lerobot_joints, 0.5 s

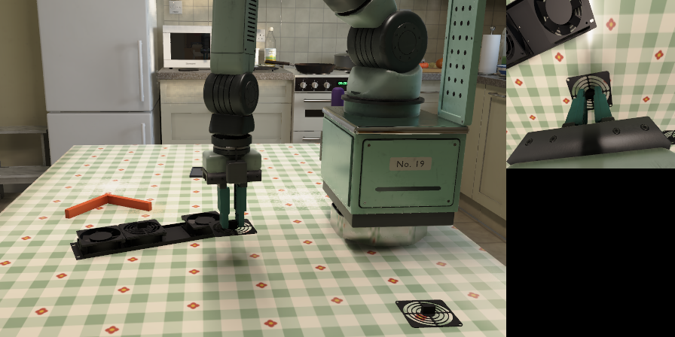R joints -21 44 5 131 -33 6 -42, 311 121 73, -1 0 -100, -99 -16 0, 17. Camera 362 1009 400, -10 -96 -25, -100 10 1
{"j1.pos": -21.0, "j2.pos": 44.4, "j3.pos": 5.2, "j4.pos": 130.9, "j5.pos": -33.1, "j6.pos": 6.2, "j7.pos": -41.8, "grip.pos": 18}

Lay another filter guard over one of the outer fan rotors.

{"j1.pos": -2.8, "j2.pos": 46.1, "j3.pos": 5.9, "j4.pos": 129.7, "j5.pos": -44.7, "j6.pos": 6.6, "j7.pos": -56.7, "grip.pos": 14}
